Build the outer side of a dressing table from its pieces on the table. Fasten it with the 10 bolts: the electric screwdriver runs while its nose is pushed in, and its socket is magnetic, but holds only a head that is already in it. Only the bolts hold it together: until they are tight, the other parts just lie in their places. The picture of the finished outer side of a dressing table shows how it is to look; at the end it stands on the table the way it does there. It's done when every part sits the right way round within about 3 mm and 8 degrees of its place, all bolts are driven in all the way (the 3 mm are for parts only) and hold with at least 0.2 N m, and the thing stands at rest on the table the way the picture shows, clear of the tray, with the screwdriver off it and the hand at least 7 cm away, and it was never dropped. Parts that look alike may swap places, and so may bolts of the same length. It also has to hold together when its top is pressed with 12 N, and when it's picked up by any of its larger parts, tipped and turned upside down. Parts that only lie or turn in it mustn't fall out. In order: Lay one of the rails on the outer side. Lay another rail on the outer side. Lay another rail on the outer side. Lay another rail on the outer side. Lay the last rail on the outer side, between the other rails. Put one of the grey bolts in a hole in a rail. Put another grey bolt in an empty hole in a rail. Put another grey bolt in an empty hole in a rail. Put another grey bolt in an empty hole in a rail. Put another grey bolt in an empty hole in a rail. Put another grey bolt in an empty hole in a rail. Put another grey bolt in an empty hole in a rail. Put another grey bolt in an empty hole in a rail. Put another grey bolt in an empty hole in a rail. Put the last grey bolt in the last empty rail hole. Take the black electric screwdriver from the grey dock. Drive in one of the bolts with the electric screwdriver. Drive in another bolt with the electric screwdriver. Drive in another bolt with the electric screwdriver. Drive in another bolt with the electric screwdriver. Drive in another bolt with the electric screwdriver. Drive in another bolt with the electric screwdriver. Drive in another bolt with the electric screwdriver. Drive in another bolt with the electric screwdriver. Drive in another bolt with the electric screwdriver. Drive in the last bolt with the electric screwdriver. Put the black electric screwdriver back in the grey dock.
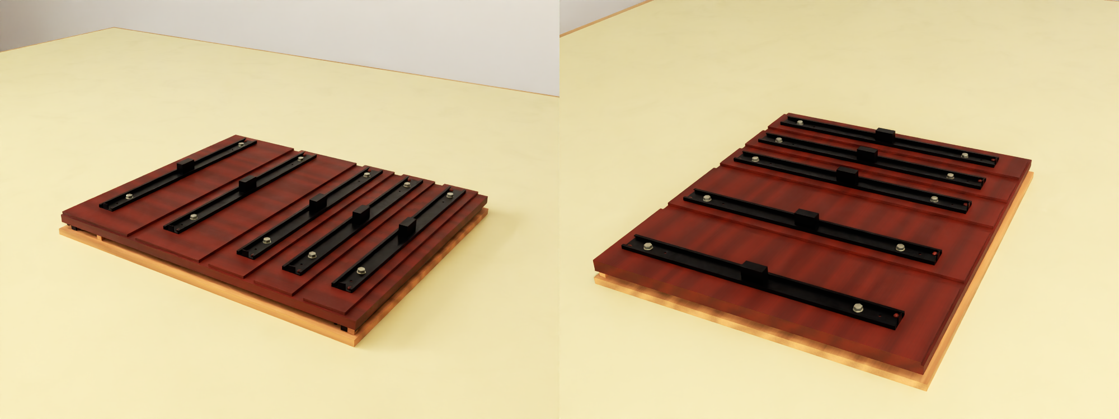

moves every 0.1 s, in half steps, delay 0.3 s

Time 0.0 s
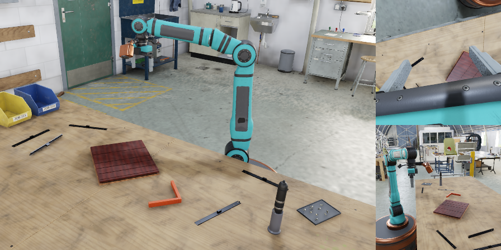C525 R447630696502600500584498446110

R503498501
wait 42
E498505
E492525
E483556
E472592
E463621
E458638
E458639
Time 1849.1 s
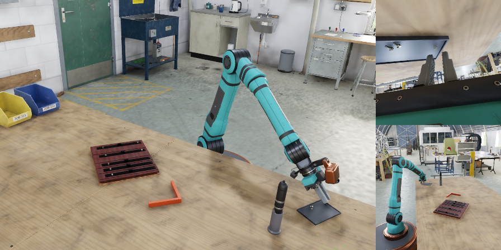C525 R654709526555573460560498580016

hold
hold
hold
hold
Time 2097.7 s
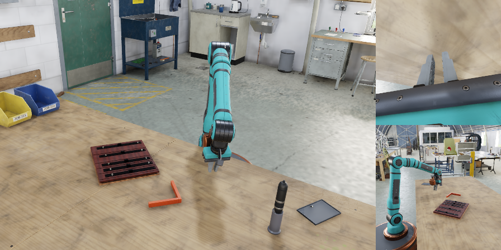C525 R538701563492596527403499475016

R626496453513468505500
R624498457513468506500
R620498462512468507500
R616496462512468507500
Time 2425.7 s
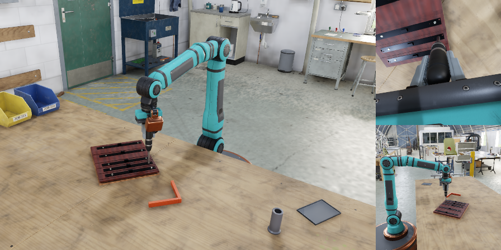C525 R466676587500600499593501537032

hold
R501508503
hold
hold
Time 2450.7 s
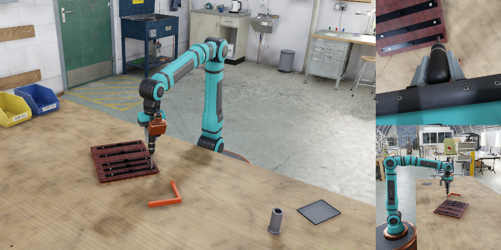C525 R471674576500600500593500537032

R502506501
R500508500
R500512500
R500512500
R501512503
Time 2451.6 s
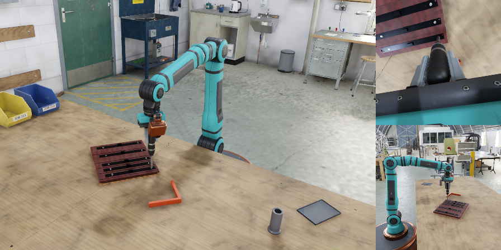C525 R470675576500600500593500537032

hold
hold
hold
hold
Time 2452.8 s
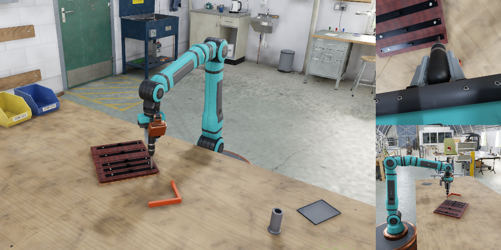C525 R470676576500600500593500537032

hold
hold
hold
hold
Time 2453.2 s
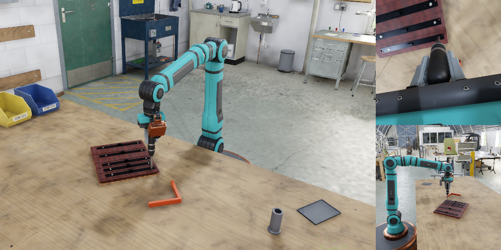C525 R470676576500600500593500537032

hold
hold
hold
hold
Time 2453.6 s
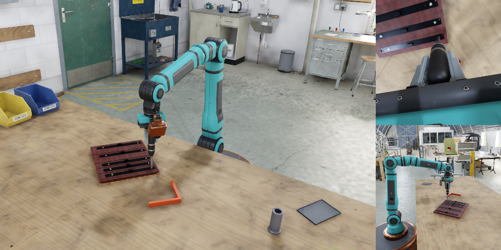C525 R470676576500600500593500537032

hold
hold
hold
hold
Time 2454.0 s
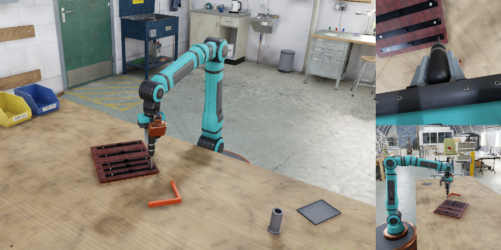C525 R470676576500600500593500537032

hold
hold
hold
hold
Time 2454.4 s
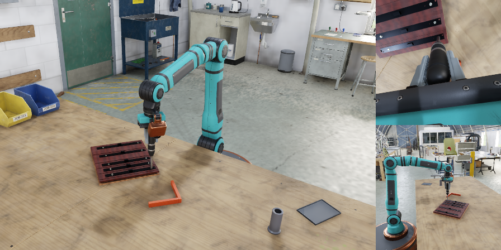C525 R470676576500600500593500537032

hold
hold
hold
hold
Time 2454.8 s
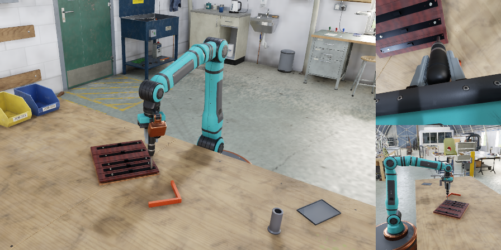C525 R470676576500600500593500537032

hold
hold
hold
hold
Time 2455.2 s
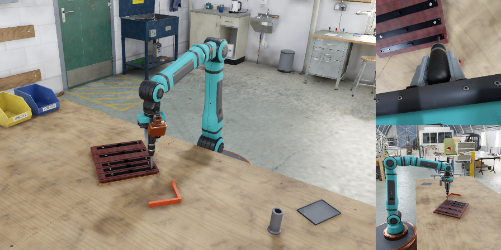C525 R470676576500600500593500537032

hold
hold
hold
hold
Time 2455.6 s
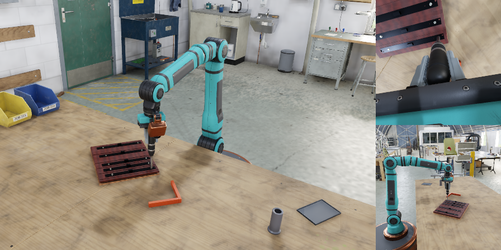C525 R470676576500600500593500537032

hold
hold
hold
hold
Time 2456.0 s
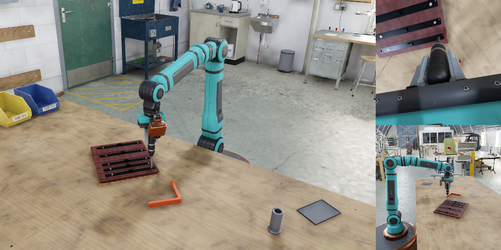C525 R470676576500600500593500537032

hold
hold
hold
hold
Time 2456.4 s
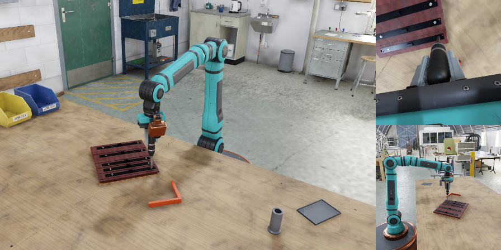C525 R470676576500600500593500537032

hold
hold
hold
hold
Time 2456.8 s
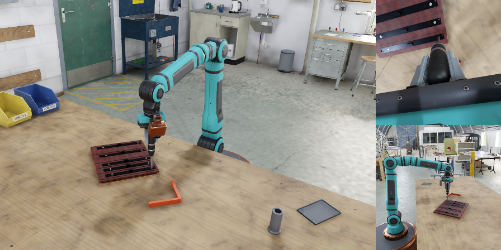C525 R470676576500600500593500537032

hold
hold
hold
hold
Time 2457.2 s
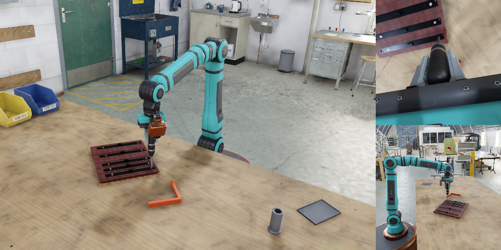C525 R470676576500600500593500537032

hold
hold
hold
hold
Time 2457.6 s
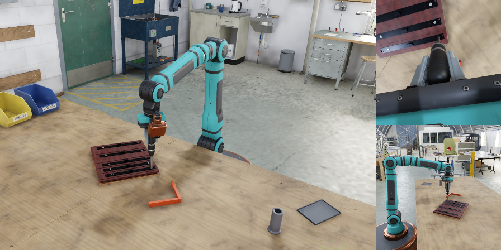C525 R470676576500600500593500537032

hold
hold
hold
hold
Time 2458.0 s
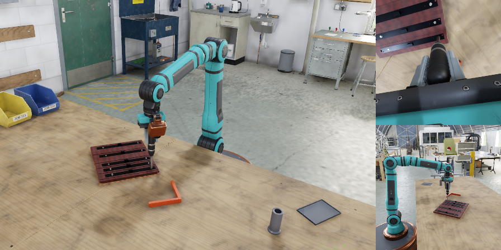C525 R470676576500600500593500537032

hold
hold
hold
hold
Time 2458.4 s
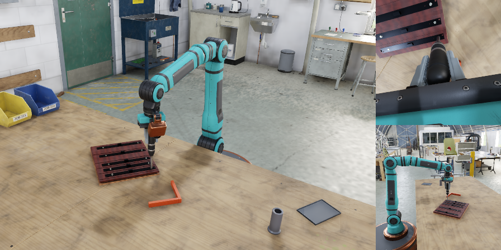C525 R470676576500600500593500537032

hold
hold
hold
hold
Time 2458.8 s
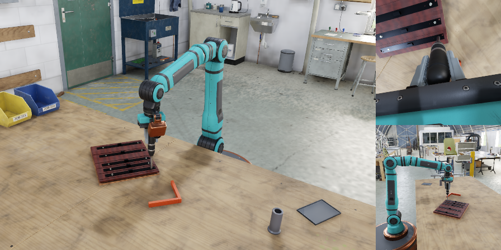C525 R470676576500600500593500537032

hold
hold
hold
hold
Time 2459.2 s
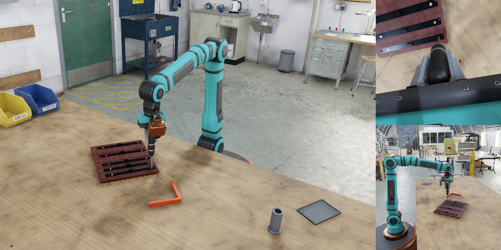C525 R470676576500600500593500537032

hold
hold
hold
hold
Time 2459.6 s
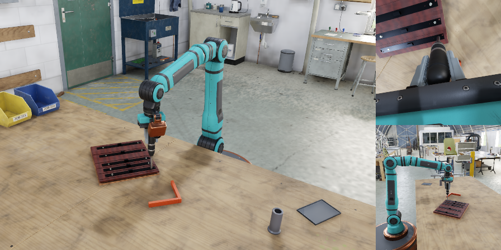C525 R470676576500600500593500537032

hold
hold
hold
hold
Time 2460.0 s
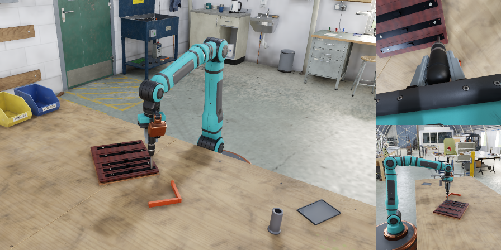C525 R470676576500600500593500537032

hold
hold
hold
hold
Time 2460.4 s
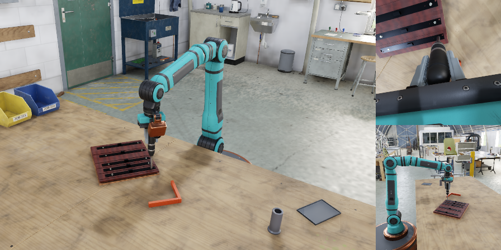C525 R470676576500600500593500537032

hold
hold
hold
hold
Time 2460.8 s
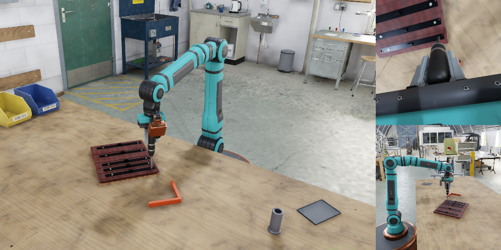C525 R470676576500600500593500537032

hold
hold
hold
hold
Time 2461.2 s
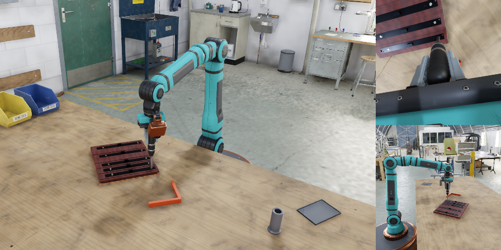C525 R470676576500600500593500537032

hold
hold
hold
hold
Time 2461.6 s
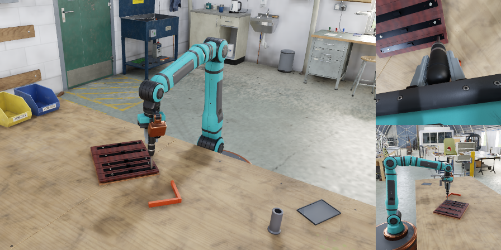C525 R470676576500600500593500537032

hold
hold
hold
hold
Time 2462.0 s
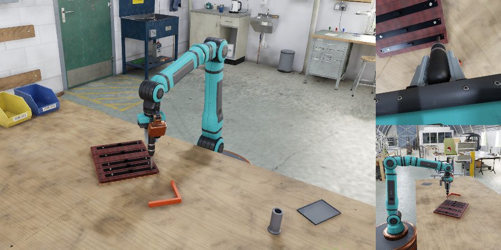C525 R470676576500600500593500537032

hold
hold
hold
hold
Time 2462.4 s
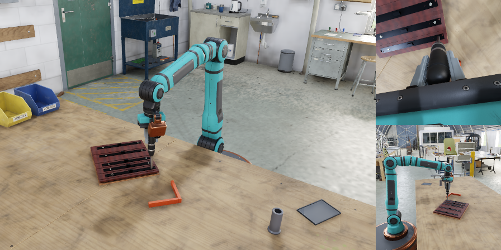C525 R470676576500600500593500537032

hold
hold
hold
hold
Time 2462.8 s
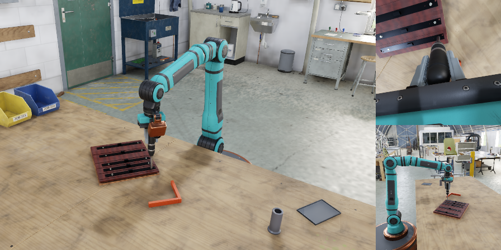C525 R470676576500600500593500537032

hold
hold
hold
hold
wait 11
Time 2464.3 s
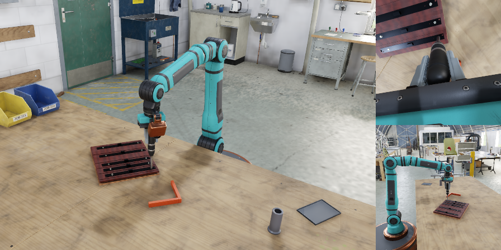C525 R470676576500600500593500537032

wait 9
R500492500
R500472500
R476462490
R444460478
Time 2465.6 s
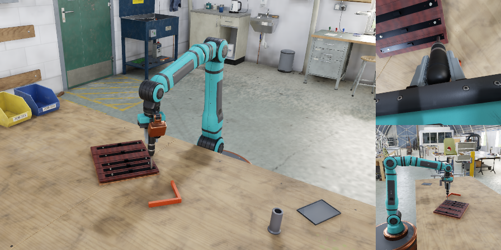C525 R470676576500600500593500537032

R411468465
R391482459
R382490456
R379490457
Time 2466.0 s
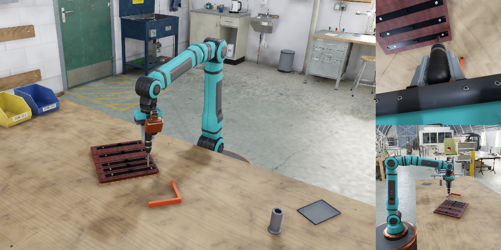C525 R465671574500600499593500537032

R388492458
R402496464
R429502474
R453506484
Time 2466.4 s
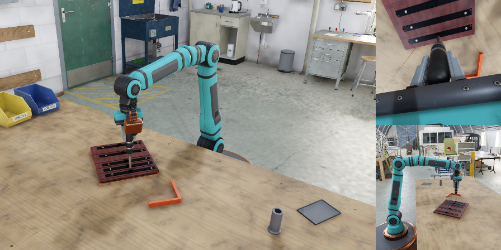C525 R445669566500600500593500537032

R475510492
R490512498
R498508499
R502504501
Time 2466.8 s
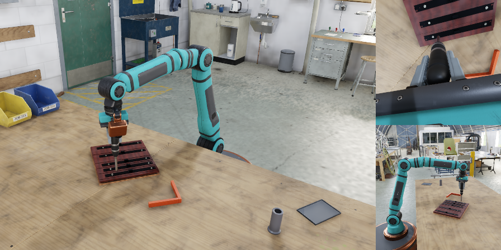C525 R434670561500600500593500537032

R502502501
R502500501
hold
hold
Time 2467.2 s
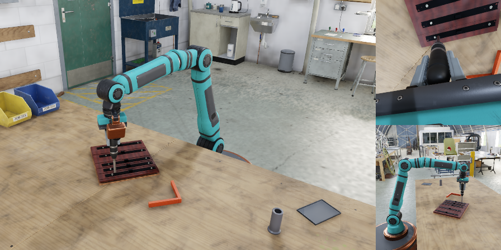C525 R432672561500600499593500537032

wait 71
R500494500
R494494498
R487494495
R485498494
R487500495
R493502497
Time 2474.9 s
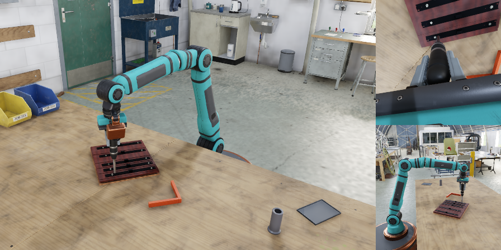C525 R432673561500600499593500537032

hold
R500500500
R502500501
R502502501
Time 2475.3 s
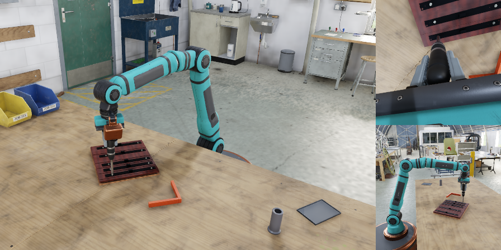C525 R429673560500600499593500537032

R502502501
R502504501
R502506501
R502508501
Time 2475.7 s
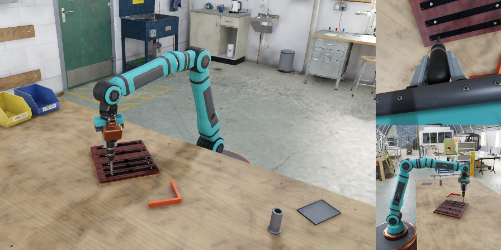C525 R429674559500600500593500537032

hold
hold
hold
R502506501
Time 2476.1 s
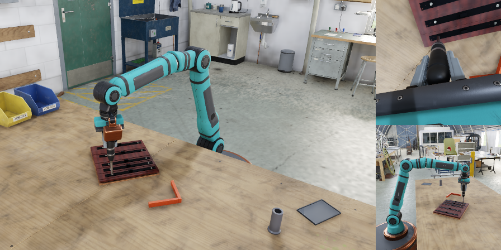C525 R429674559500600499593500537032

R503510499
R500512500
R502510501
R502510501
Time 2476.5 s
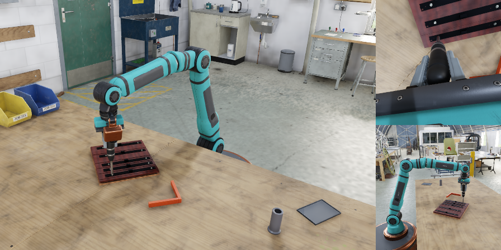C525 R429674560500600500593500537032

R502510501
R502510501
R502512501
hold
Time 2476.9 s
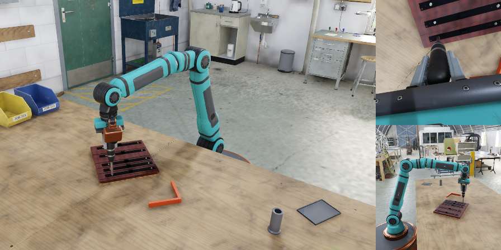C525 R429675560500600500593500537032

hold
hold
hold
hold
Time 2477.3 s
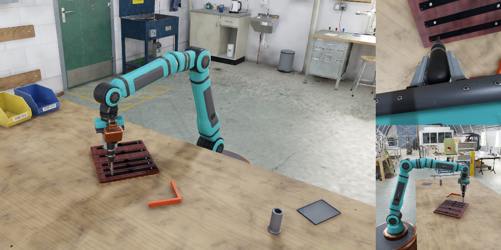C525 R429675560500600500593500537032

hold
hold
hold
hold
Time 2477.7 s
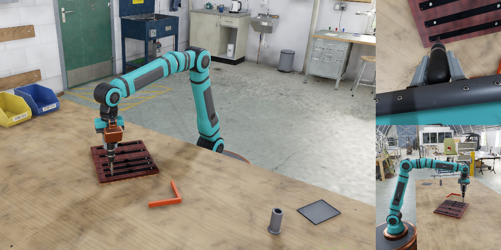C525 R429676560500600500593500537032

hold
hold
hold
hold
